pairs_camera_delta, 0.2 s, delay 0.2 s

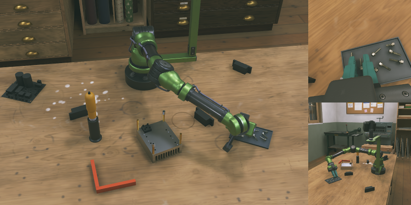R 338 92 1466, 33 9 94, 89 31 -34, 16. Camera 1070, 0 -75 -66

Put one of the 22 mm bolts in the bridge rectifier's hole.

position x=+0 y=+8 z=+7 rotation rx=-0.4 ry=+0.5 rz=+0.1
